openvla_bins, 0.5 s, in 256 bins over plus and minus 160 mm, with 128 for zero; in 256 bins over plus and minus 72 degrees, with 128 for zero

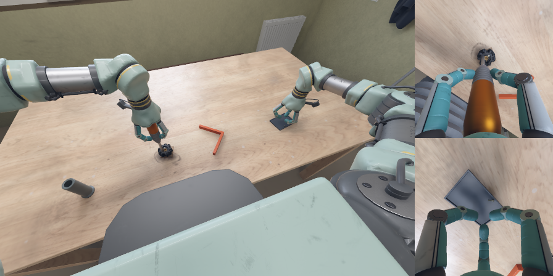R 388 -99 748, -1 58 82, -69 59 -42, 23, tips 0 -20 132, 17 10 133, -17 10 133. L -194 -15 551, -1 58 82, -15 -81 57, 29, tips 0 21 146, 19 -15 145, -20 -10 145. Base. Camera 1355, 0 -58 -82

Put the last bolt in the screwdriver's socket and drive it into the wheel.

128 128 128 128 128 128 43 128 128 128 128 128 128 128 128 128 128 123 121 128 125 123 24 128 128 128 128 128 128 128 128 128 128 128 128
